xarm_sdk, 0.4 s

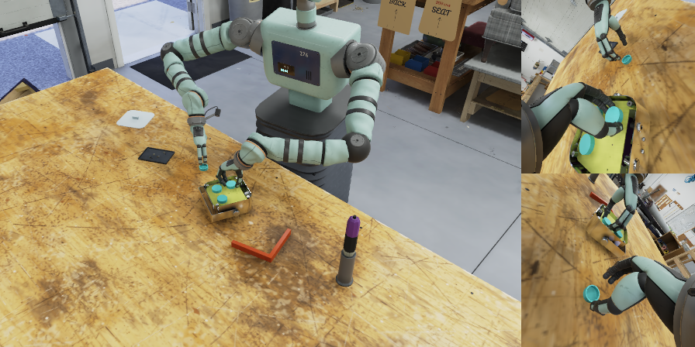R 412 -188 47, 1 1 -100, 77 64 2, 44, tips 13 11 105, 20 67 105, 5 68 106. L 487 -5 61, -2 0 -100, -22 98 0, 26, tips 13 -20 104, 20 -59 105, 5 -59 105. Base. Camera 1424 748 1026, -65 -45 -61, -56 83 0
right.set_servo_cartesian([412.4, -187.8, 47.2, 179.1, 0.1, 130.0])
right.set_gripper_position(464)
right.move_thumb(12.9, 11.0, 104.7)
right.move_index(19.9, 67.2, 105.3)
right.move_middle(4.9, 68.1, 105.6)
left.set_servo_cartesian([487.4, -4.6, 61.4, 179.9, -1.1, -167.3])
left.set_gripper_position(277)
left.move_thumb(13.0, -20.1, 104.3)
left.move_index(20.4, -58.9, 105.2)
left.move_middle(5.4, -59.0, 105.3)
base.move(0.0, 0.0, 0.0)

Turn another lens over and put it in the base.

right.set_servo_cartesian([412.4, -188.0, 47.1, 179.0, 0.1, 130.0])
right.set_gripper_position(466)
right.move_thumb(13.0, 10.9, 104.7)
right.move_index(19.9, 67.3, 105.3)
left.set_servo_cartesian([487.4, -4.6, 61.2, 179.9, -1.1, -167.3])
left.set_gripper_position(300)
left.move_thumb(12.9, -18.6, 104.3)
left.move_index(20.4, -59.9, 105.1)
left.move_middle(5.4, -60.0, 105.2)
base.move(0.0, 0.2, 0.0)
